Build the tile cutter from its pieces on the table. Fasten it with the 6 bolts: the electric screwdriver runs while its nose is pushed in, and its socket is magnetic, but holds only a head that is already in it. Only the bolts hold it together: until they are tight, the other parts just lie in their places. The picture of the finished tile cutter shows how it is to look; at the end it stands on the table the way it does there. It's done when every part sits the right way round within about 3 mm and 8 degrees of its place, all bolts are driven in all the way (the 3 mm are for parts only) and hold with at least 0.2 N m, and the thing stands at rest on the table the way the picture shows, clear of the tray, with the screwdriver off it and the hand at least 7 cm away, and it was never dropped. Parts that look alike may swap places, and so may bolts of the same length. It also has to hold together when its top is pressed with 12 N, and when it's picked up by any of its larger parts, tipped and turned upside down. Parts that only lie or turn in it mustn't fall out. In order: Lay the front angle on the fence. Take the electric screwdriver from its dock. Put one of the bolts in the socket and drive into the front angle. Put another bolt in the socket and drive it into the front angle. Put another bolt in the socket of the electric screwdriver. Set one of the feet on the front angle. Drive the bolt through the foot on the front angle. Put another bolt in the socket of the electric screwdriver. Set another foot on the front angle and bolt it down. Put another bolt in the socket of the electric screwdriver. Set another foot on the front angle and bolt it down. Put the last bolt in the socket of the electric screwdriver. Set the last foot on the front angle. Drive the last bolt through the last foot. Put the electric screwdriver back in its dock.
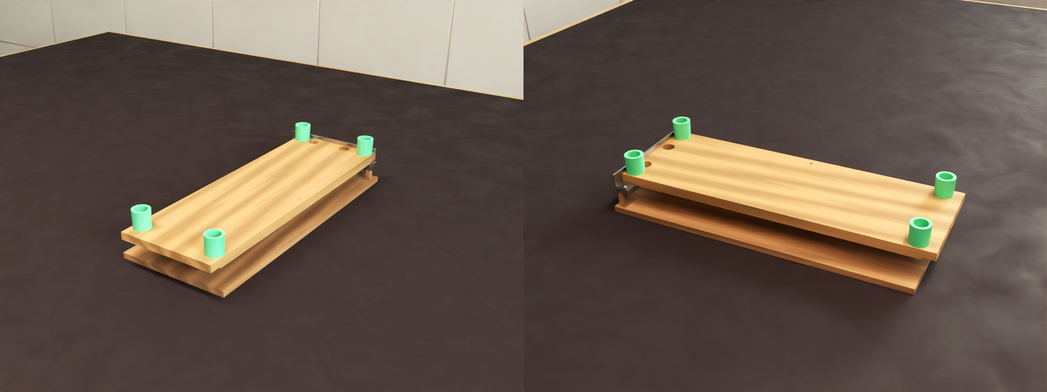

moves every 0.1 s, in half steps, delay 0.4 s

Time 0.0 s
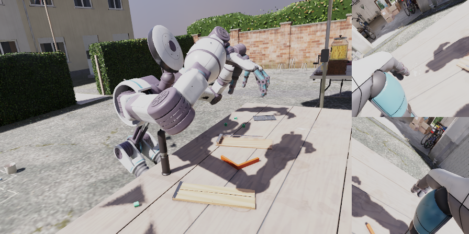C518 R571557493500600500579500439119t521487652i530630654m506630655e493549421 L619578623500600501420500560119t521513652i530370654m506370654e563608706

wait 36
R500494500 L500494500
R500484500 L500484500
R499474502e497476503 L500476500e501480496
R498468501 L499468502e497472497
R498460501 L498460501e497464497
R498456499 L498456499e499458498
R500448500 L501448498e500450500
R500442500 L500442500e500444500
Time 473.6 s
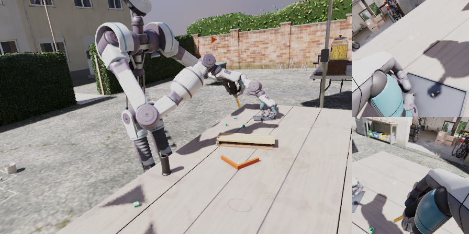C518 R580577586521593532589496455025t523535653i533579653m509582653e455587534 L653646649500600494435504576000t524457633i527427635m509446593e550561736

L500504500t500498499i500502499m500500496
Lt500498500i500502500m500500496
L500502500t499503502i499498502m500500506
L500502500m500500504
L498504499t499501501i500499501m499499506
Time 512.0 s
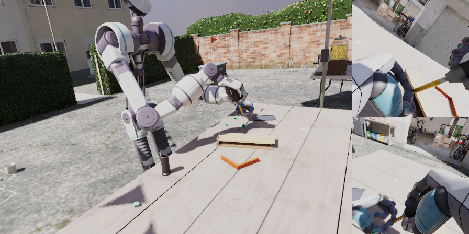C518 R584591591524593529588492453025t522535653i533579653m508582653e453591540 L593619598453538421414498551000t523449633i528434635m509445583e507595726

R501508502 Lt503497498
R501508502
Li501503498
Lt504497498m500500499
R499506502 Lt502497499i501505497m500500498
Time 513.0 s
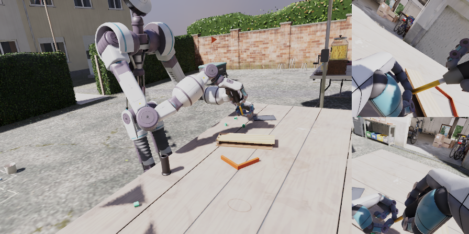C518 R585592591524593528588492453025t522535653i533579653m508582653e453592541 L593620598453538421414498551000t522448632i527432636m509445582e508595726

R498496499
R496492499
R496494499
hold
Lt502497499
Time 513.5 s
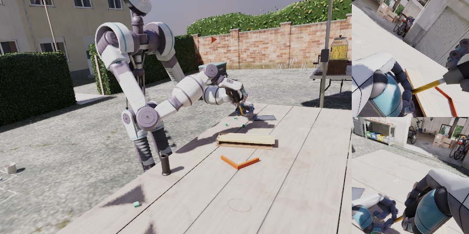C518 R585592591523593529588492453025t522535653i533579653m508582653e453592541 L593620599453538420414498550000t522447632i527432636m509444579e507596726

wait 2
Li501504498
Lt501498500i501503498
Lt501499500m500501501
L500500500m500501502
Lm500501503
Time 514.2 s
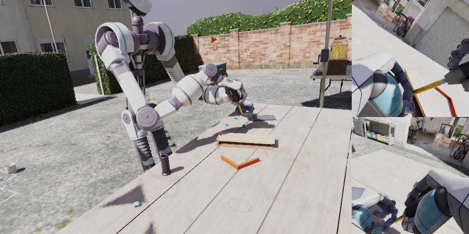C518 R584591591523593529588492453025t522535653i533579653m508582653e453592541 L593619598453538420414498551000t524447632i528434636m509444579e507596726

L500502500i500502499m500501503
L499506502m500500503
L501510504t501500500m500500503
L503512505
L505514504
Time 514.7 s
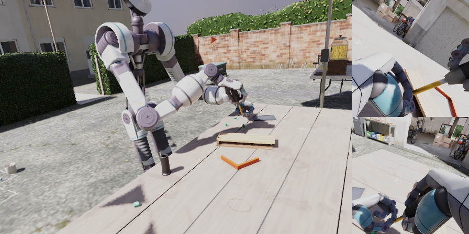C518 R584591591523593529588492453025t522535653i533579653m508582653e453592541 L593619598453538420414498551000t524447632i528433636m509445581e507596726

L505514504m500500501
L505516504
L504514501m500500501
hold
L500498500
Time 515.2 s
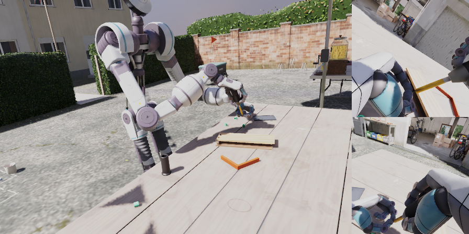C518 R584591591523593529588492453025t522535653i533579653m508582653e453592541 L594622599453538420414498551000t524448632i528433636m509445584e507596725

hold
hold
L498500501
hold
hold
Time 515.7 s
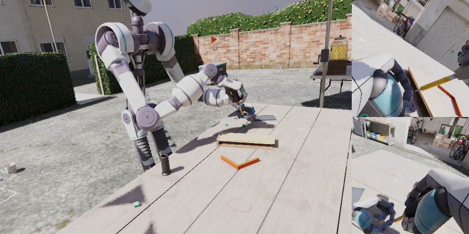C518 R584591591524593529588492453025t522535653i533579653m508582653e453592541 L595624599453538420414498551000t524448632i528434636m509445585e507597724

hold
Lm500500501
hold
hold
hold
hold
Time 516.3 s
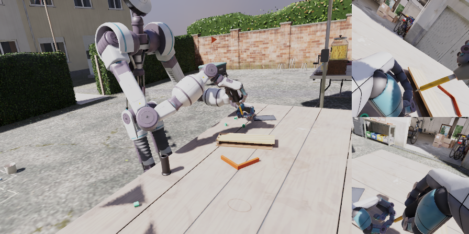C518 R584591591524593529588492453025t522535653i533579653m508582653e453592541 L595624600453538420414498551000t524448632i528434636m509445586e507597724

hold
hold
hold
hold
hold
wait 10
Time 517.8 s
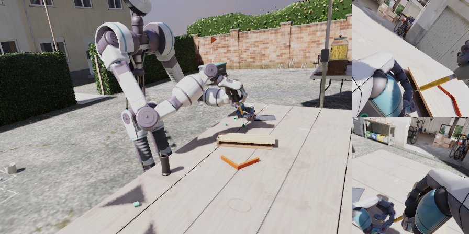C518 R584591591524593529588492453025t522535653i533579653m508582653e453592541 L595624600453538420414498551000t524448632i528434636m509445586e507597724

hold
hold
hold
hold
hold
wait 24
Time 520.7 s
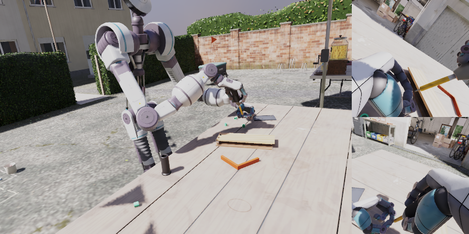C518 R584591591524593529588492453025t522535653i533579653m508582653e453592541 L595624600453538420414498551000t524448632i528434636m509445586e507597724

hold
hold
hold
hold
hold
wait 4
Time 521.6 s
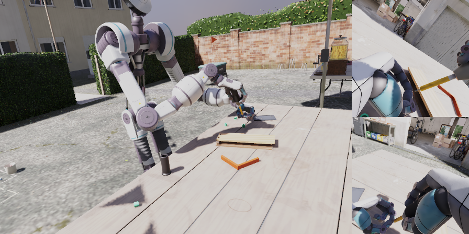C518 R584591591524593529588492453025t522535653i533579653m508582653e453592541 L595624600453538420414498551000t524448632i528434636m509445586e507597724

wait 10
R499496498 L502500501
R489494487 L507496512
R478492473498498501500 L510494525
R463488453495496503500 L489492511502506499500
R453484437495496503500 L457490482504510495500
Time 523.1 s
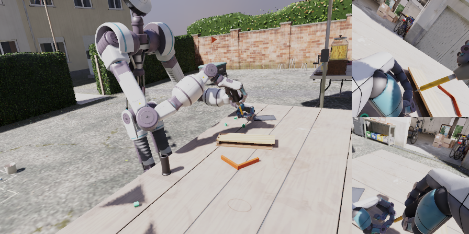C518 R584591591524593529588492453025t522535653i533579653m508582653e453592541 L595624600453538420414498551000t524448632i528434636m509445586e507597724

R442482424495496503500e448482438 L435488455506512491500t500501500i500500499m500500501
R438482417495496505500 L423490442506514491500t500502501m500501504
R438480415495496505500 L418490436506516493500t500506501i499496500m500502505
R440482417495494505500 L416494436506516493500t501503501i500498500m500501504
R440482417494494507500e437466435 L420494435506514493500t500505500i499496500m499500503
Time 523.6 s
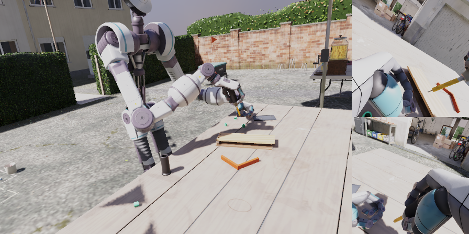C518 R577589582522594526589492455025t522535653i533579653m508582653e446591534 L592622601450540423416499554000t524448632i528434636m509445586e507595726

R438480415494496507500 L421492433506514491500t500501500i500499500m499499502
R438480415495496505500 L420492435506514491500t500505500i500496500
R438484417495496505500 L418496436506514493500t500501500i500499500
R439484419495496505500e428456445 L420494435506516493500t500505500i499496500
R441482420495494505500 L423492433506516491500t500501500i499499500
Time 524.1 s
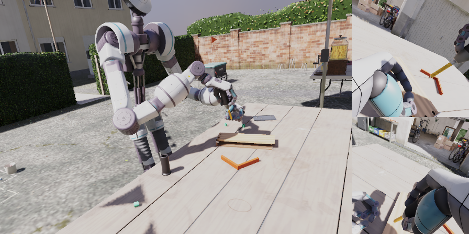C518 R560585560518596522591493459025t522535653i533579653m508582653e429584517 L570621585444548432423501564000t524453633i527431635m509447592e506596725

R437484419495494505500 L423492433506514491500t500504500i499496500
R435484418493496504500 L422494435506514493500t500501500i500499500
R433484418493496504500 L420492437506514493500t500504500i499496500e492520446
R435482418495496505500 L418494436506514491500t500501500i500499500
R437480419495496505500 L418494434506514491500t500504500i499496500
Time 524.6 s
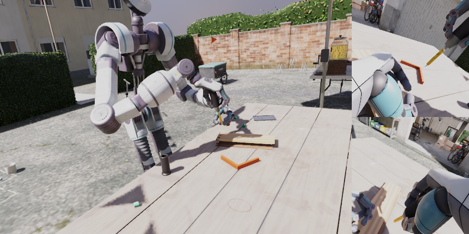C518 R544581537513598518593494464025t522535653i533579653m509582653e410573503 L548620567439556444433503574001t524457633i527427635m508446593e507599717

R438480417495496505500 L420494435506514491500t500501500i500499500
R438482417495496505500 L420492437506516491500t500504500i499496500
R439482419495496505500 L418492436506516493500t500501500i500499500
R439482421495494503500 L420492437506514493500t500504500i499496500
R437482419495494503500 L422492437506514491500t500501500i500499500e485512427
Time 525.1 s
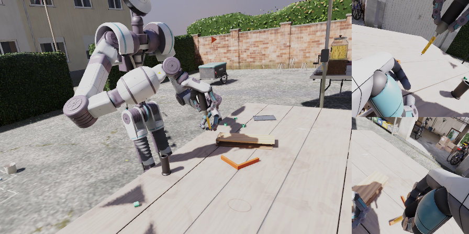C518 R526577515509599512595495468025t522535653i533579653m509582653e388559494 L526619550437564455443502582005t524460633i526423635m508446593e505604702

R437482419495496505500 L427492443506512491500t500504500i499496500
R439482419495496505500 L435492451504512493500t500502500i500499500e505502443
R439484421493496504500 L452494464504508495500t500503500i500498500e519498462
R441482422493496504500 L469496477503506497500i500499500e527494476
R446480425495496503500 L482496489
